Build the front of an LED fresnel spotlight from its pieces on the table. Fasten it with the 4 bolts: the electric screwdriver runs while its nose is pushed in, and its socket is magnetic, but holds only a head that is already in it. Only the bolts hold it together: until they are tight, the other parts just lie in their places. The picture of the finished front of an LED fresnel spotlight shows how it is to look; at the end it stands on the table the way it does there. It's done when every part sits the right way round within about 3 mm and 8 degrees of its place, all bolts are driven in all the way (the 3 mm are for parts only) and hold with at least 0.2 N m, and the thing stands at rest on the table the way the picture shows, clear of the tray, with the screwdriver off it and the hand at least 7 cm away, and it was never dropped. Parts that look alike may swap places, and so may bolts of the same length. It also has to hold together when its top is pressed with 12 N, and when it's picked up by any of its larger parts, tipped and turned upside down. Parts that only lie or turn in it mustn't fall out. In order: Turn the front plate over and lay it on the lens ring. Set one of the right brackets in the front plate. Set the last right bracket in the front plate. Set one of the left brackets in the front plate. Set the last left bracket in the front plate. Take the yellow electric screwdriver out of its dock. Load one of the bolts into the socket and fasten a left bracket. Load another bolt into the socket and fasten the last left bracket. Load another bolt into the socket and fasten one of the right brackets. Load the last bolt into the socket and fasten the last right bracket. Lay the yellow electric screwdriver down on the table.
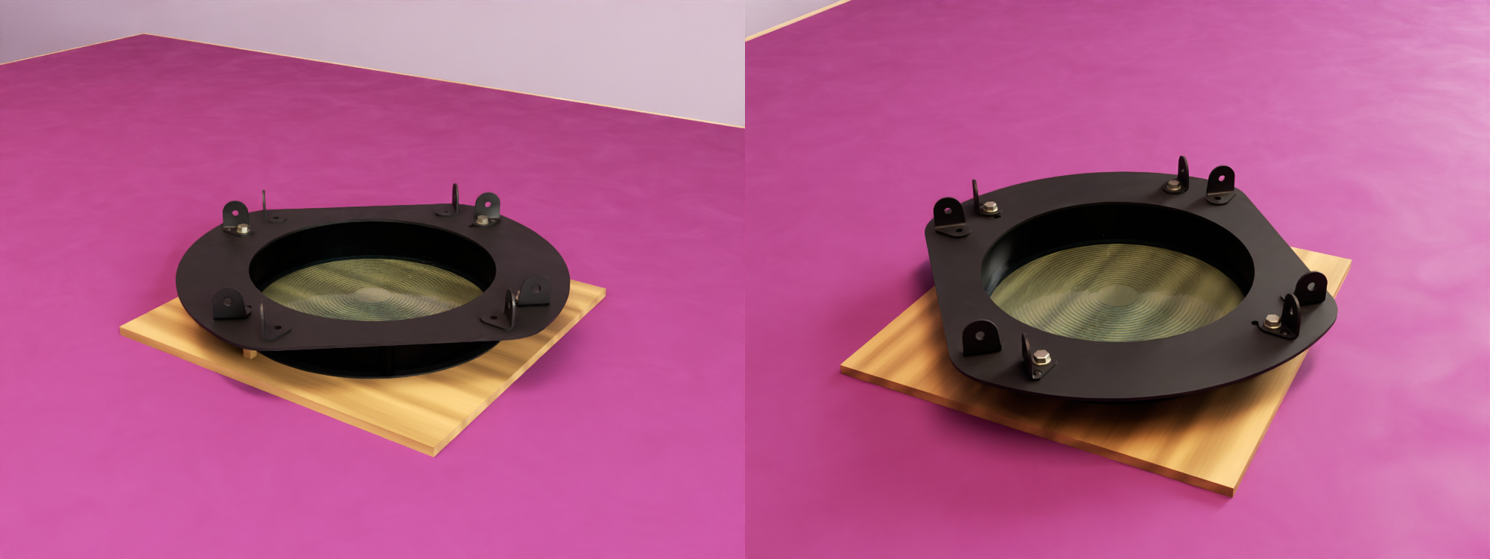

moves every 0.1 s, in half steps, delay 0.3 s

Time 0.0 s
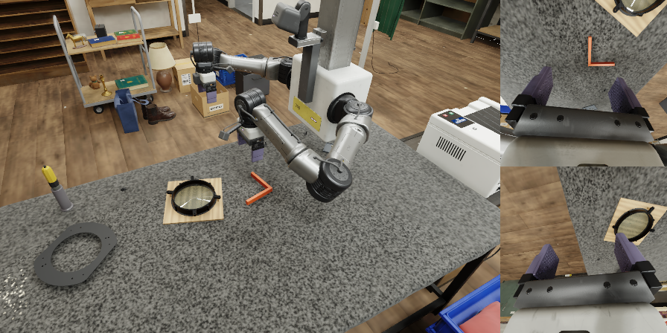C541 R456658543500600501544501410094e454647616 L500665461500600500455500590094e556655413

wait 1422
B500501496
B500503488
B500505479
B500507470
B500510462
B499512454
B499514447
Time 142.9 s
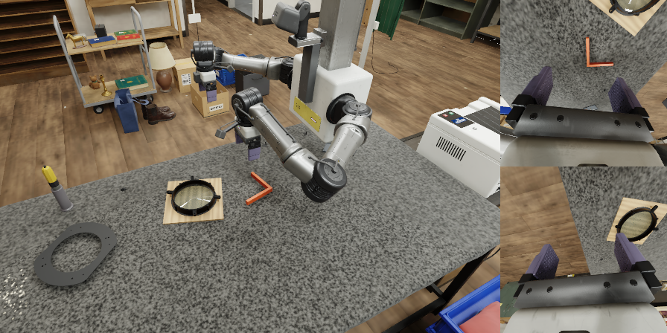C541 R457658547500600501540501408094e456647619 L497665463500600500459500591094e552655413

B498516439
B497518433
B496519428
B495521423
B493522419
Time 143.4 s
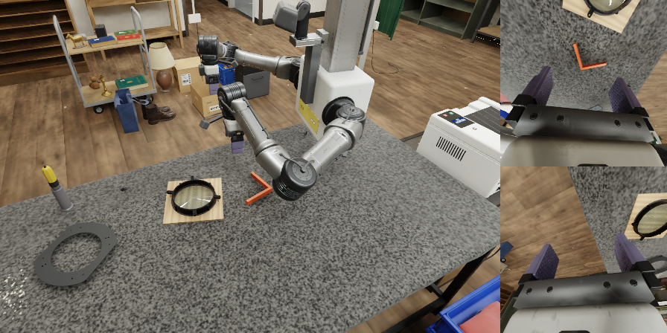C541 R461658564500600501523501403094e472647634 L484665474500600500477500597094e531655414

B491523417
B490523415
B489522414
B487521412
B486520413
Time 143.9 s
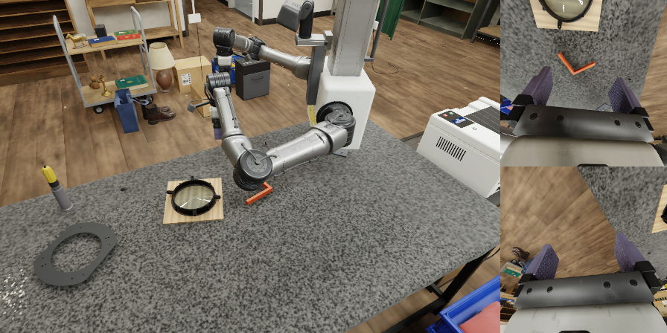C541 R476658587500600501494501400094e505647651 L473665494500600500505500600094e502655424

B485519415
B484518418
B484516421
B484514426
B485511430
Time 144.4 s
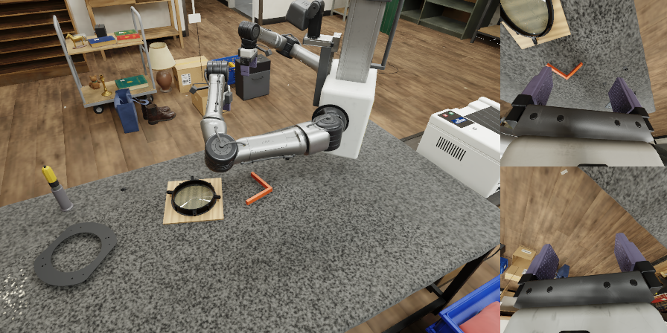C541 R502658608500600501464501407094e550647660 L472665521500600500535500594094e477655445

B486510436
B488508443
B489506450
B491505458
B492504466
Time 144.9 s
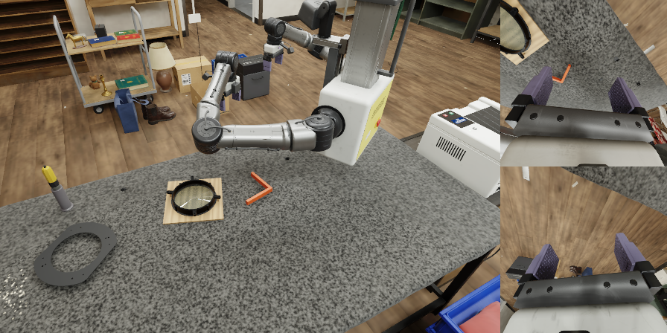C541 R531658620501600501442501419094e591647658 L479665543500600500558500582094e464655469

B494502474
B496501483
B499501492
hold
hold
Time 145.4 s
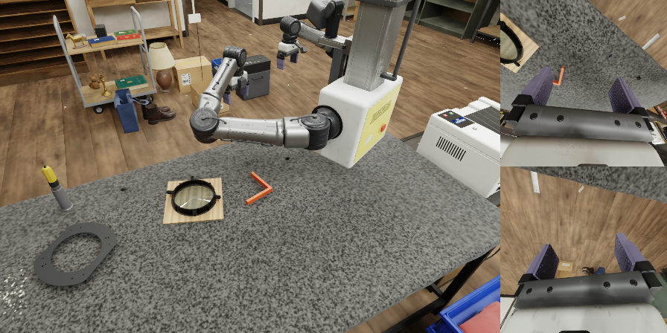C541 R547658624501600501432501427094e614647653 L486665554500600500568500574094e461655484

hold
hold
hold
hold
hold
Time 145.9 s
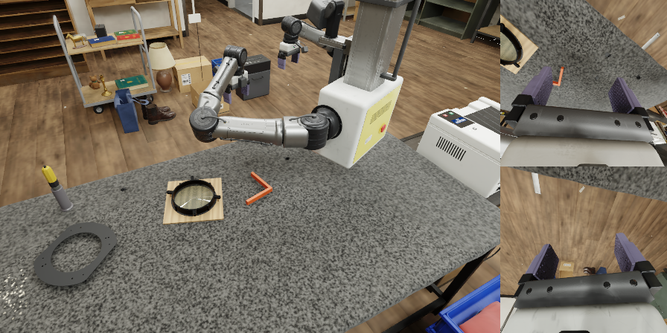C541 R548658624501600501431501427094e615647652 L486665555500600500568500573094e461655486

hold
hold
hold
hold
hold
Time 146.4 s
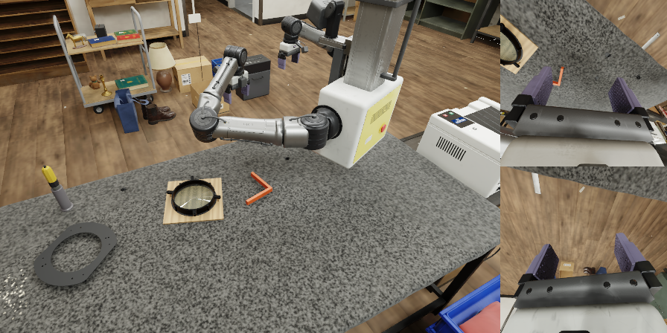C541 R548658624501600501431501427094e615647652 L486665555500600500568500573094e461655486

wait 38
L500500500500500500460
L492502491499502501460e499492487
L484504480497506500460e498480469
L466508458493512501500e499466441
L452514438490516501460e501458419
L440514425489518503460e505456410
L434512422487522504460e509454408
L433520420486524502460e515464414
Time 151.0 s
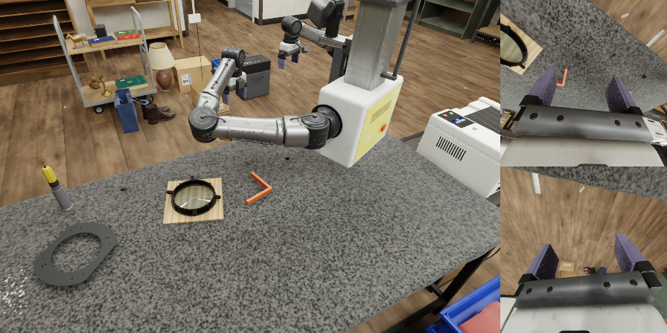C541 R548658624501600501431501427094e615648652 L482666551500600498572502570078e460651479

L433516418486522502460e519468418
L433516415486522502460
L430516415486522502467e516506433
L431518419486522502500
L433516420487522504500
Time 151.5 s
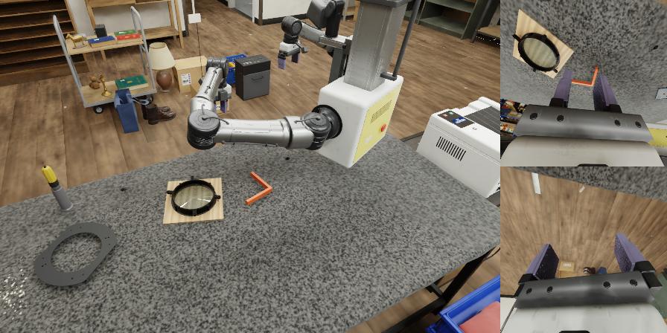C541 R548658624501600501431501427094e616647652 L466670531496599487583511554033e463641457

L433518418484522504500
L431518416484522504500
L431520416484524504500
L433520418487524504500
L433520418487522504500
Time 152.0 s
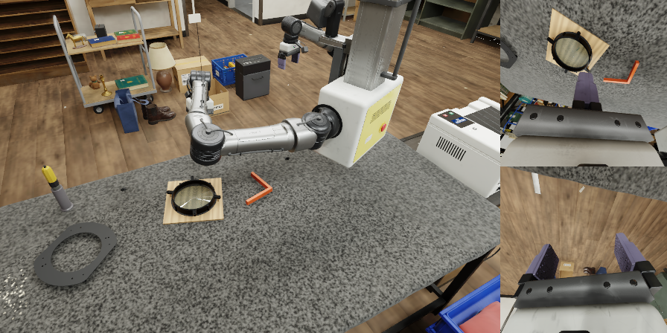C541 R548658624501600501431501427094e616647652 L448674509490597476592518535000e467645441

L430520418486522505500
L430520420484522504500
L430522426484524504500
L430524426484524504500
L433526423486526505500
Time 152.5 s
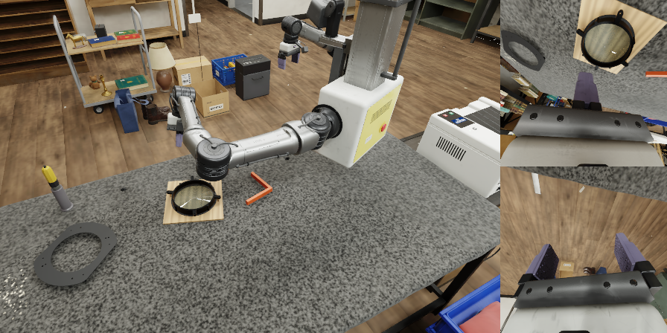C541 R548658624501600501431501427094e616647652 L431680487482593467596523513000e473649429

L434528422486526505500
L437528425484526504500
L438530429483526505500
L441530432483528505500
L442532433483530505500
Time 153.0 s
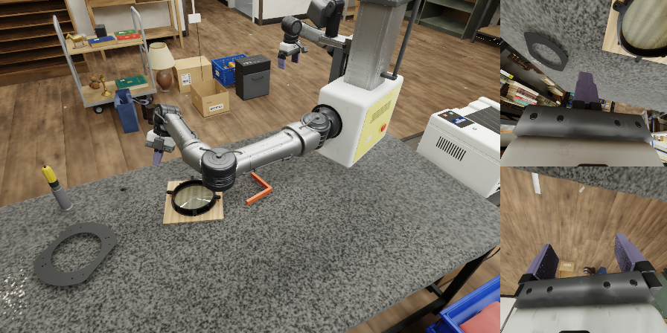C541 R548658624501600501431501427094e616647652 L414686467472587460596526489000e477653421

L444534435483528505500
L445534436483528505500
L446534438483530505500
L448536436483532505500
L448538439483532505500
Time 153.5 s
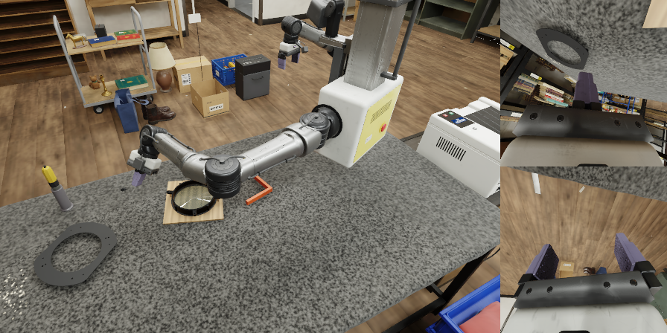C541 R548658624501600501431501427094e616647652 L399695449459580455589524462000e481655417

L448540439482532504500
L448540442482532504500
L451540442483530505500
L451542439483532505500
L451540439483532505500
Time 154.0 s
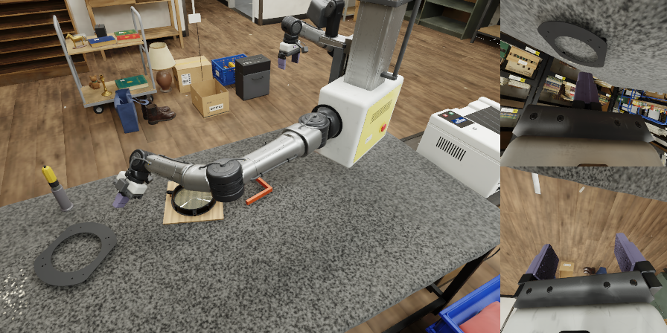C541 R548658624501600501431501427094e616647652 L386704432445571456575518436000e482656415

L451540439483532505500
L450538445483530505500
L453538451483528505500e472518540
L463530464487524504500
L474516475491516503500
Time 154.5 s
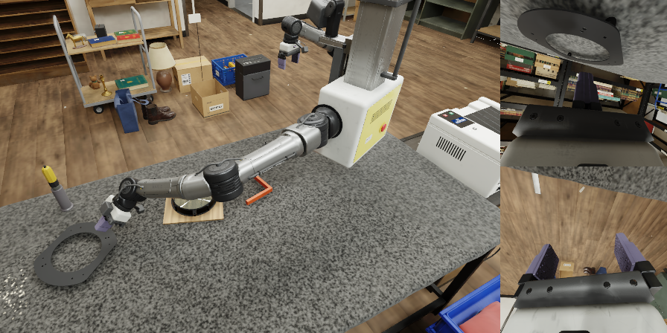C541 R548658624501600501431501427094e616647652 L373715415432563462554508416000e480659418

L486510488496508501500
hold
hold
hold
hold
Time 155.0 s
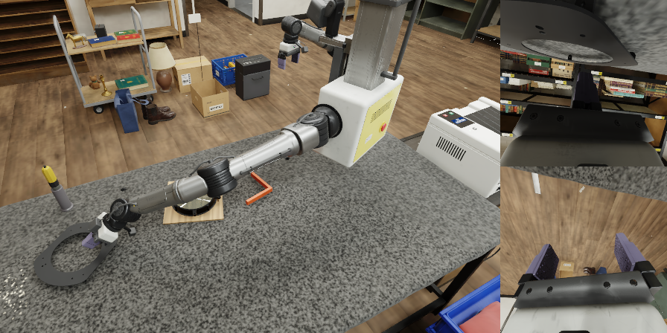C541 R548658624501600501431501427094e616647652 L366721406424557468538499408000e475663426

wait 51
L500502500
L497506500
L493514501
L489524503
L490530501
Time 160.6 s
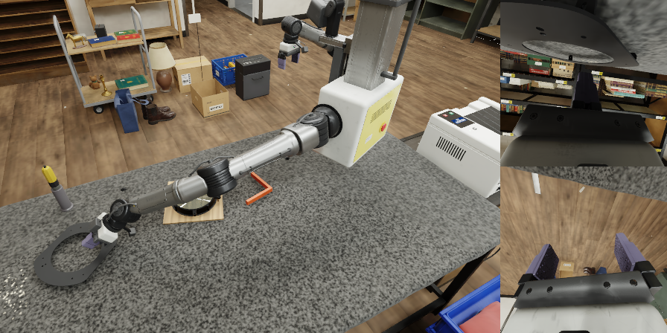C541 R548658624501600501431501427094e616647652 L365721406424557468538499408000e475663426

L493530501
L497526500
L500524500
L507520499
L518512499503498497500
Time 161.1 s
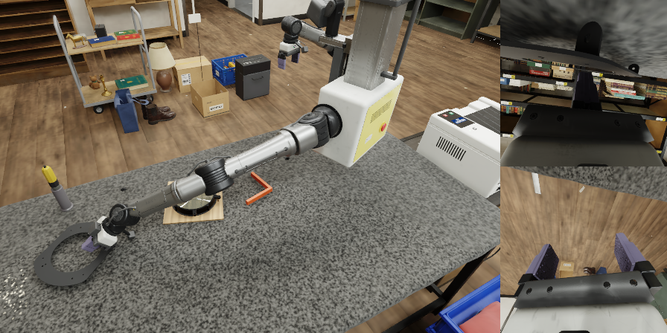C541 R548658624501600501431501427094e616647652 L363727407424557469538500408000e472669433

L531504498503496494500
L540504495503494492500
L547506494503494492500
L552508494503492492500
L558508494504492490500
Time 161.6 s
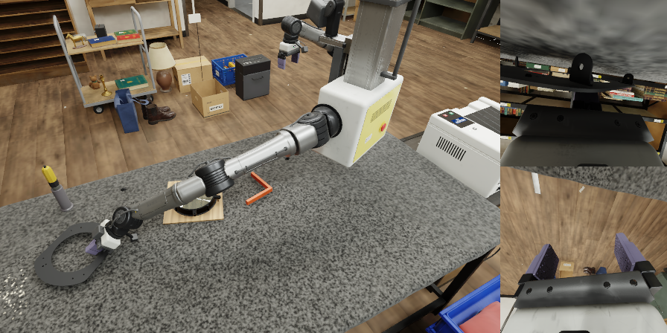C541 R547658624501600501431501427094e616647652 L366731406425559468539500408000e473668431

L564508492506492489500
L568508490505490487500
L571506490505490487500
L572506492507490487500
L575506489507488487500
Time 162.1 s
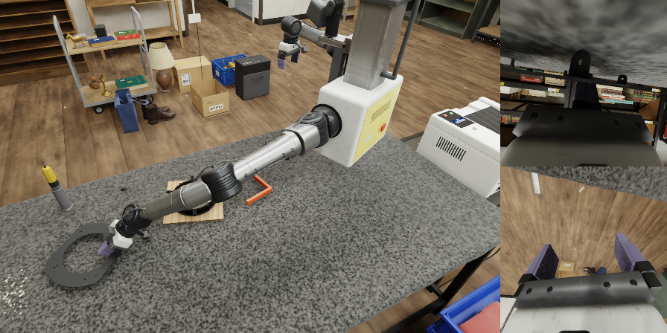C541 R547658624501600501431501427094e616647652 L378731405432565466545500411000e480662418

L577508488506488489500
L577508488506488489500
L577506488506488489500e545488463
L574508488506488489500
L575510486506488489500
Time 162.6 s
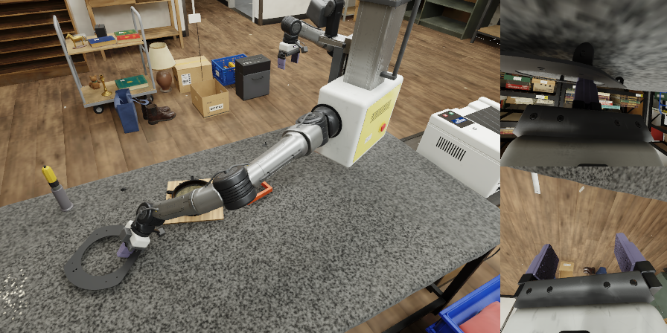C541 R547658624501600501431501427094e616647652 L395731403441572463553500415000e491656407

L574510485506488489500e539490471
L571508485507488490500
L571508485506486492500
L573508481506486492500
L573508481506486492500
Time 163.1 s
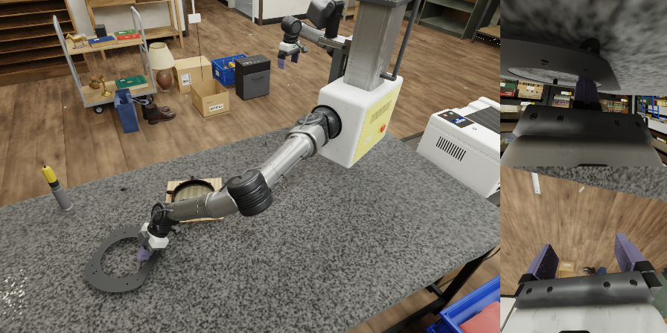C541 R547658624501600501431501427094e615647652 L412731400451579462562500421000e501653398

L571508479506486492500e542492477
L571508479504484493500
L570508478503484494500
L567508478503484494500
L567506475503484494500
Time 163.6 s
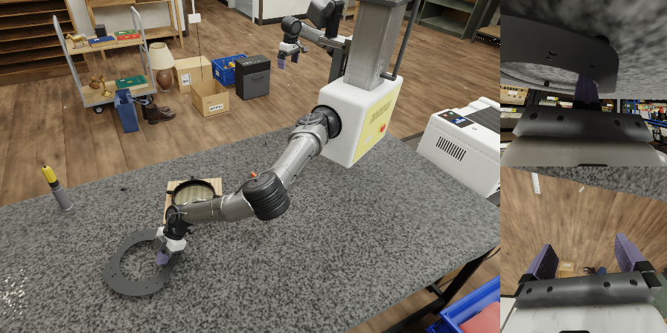C541 R547658624501600501431501427094e616647652 L428732396460583461571500429000e512650392

L566506473503484494500e541492485
L560504473502484496500
L550504477501486499500
L540504478501490499500
L524504488500494497500
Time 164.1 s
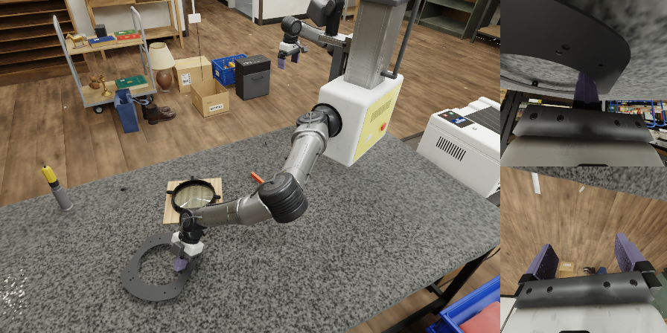C541 R547658624501600501431501427094e616647652 L444732391469586459580500440000e522647388

L513504493
hold
hold
hold
hold
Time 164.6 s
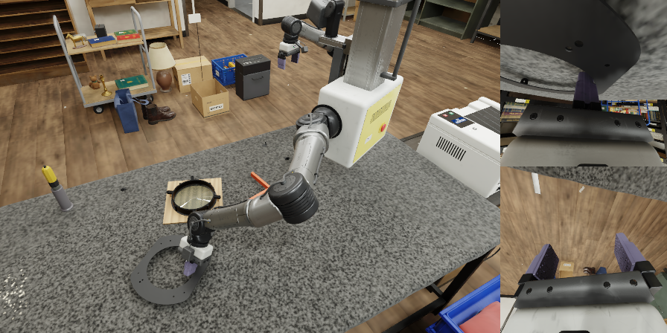C541 R547658624501600501431501427094e616647652 L451732388473586458584500446000e527645386

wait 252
L504502499500500500500
L500490500
L496476501e509498497
L491464503
L489458503
L493446501
L497438500e523484495
L501450499
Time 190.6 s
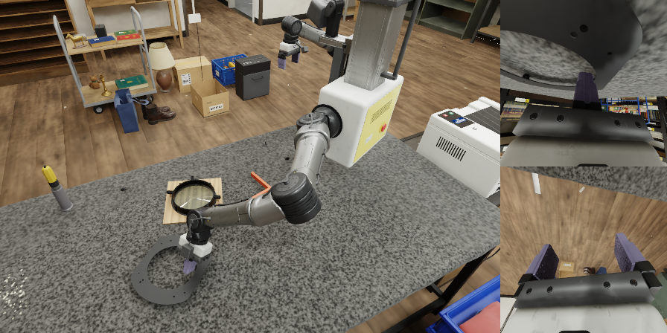C541 R548658624501600501431501427094e616647652 L451728388473586457584500446000e528644386

L501468501
L500486500
L500494500
hold
hold
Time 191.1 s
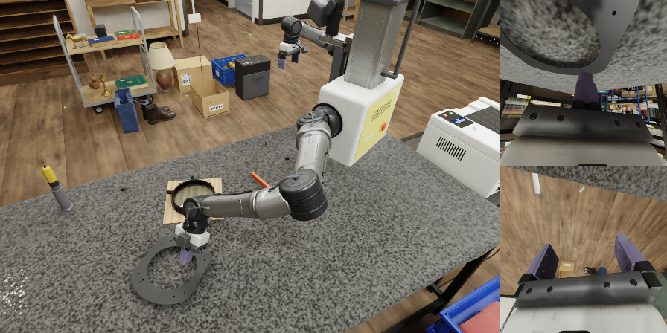C541 R548658624501600501431501427094e616647652 L450716388473586457584500446000e532641385

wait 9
R500496500 L500494500
R500482500 L500482500e500484500
R500464500e500466500 L500464500e500466500
R500452500e500452500 L500454500e499452501
R500456500e500454500 L500454500e499452501
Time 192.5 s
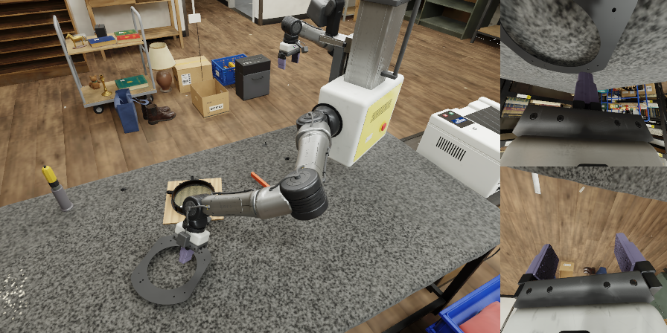C541 R548658624501600501431501427094e616646652 L450715388473586457584500446000e533640385

R500464500 L500464500
R500480500 L500480500e500480500
hold
hold
hold
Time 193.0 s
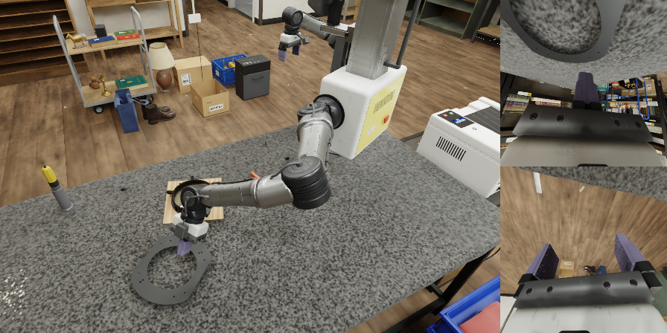C541 R548648624501600501431501427094e616637652 L450704388473586457584500446000e533630385

hold
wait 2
L497500503
L494504511504498502500
L487506527506494503500
L481510543510490504500
